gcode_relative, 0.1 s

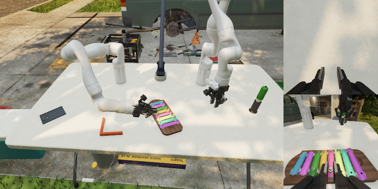R 471 -47 78, -35 85 -40, 92 38 0, 11. L 420 319 111, 0 0 -100, -91 -41 0, 30. Camera 1209 -29 790, -78 -9 -62, -9 100 -3

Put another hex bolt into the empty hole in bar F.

T1 G91 G1 X-0.5 Y2.0 Z-7.2 A0.0 B0.0 C0.0 S6.8
